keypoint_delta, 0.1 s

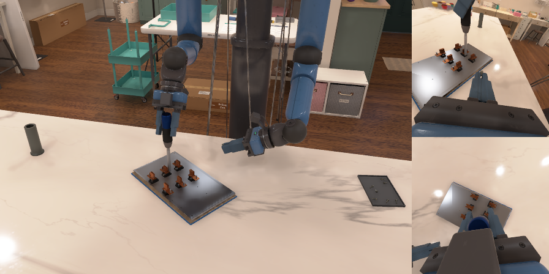R -121 567 965, -12 86 -50, -97 0 24, 35. L 68 649 1002, -89 41 21, 23 0 97, 3. Camera 747, 0 52 85, 100 0 0

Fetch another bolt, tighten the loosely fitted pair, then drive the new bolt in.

R500499500466501509534501492 L500500500501500504499500496
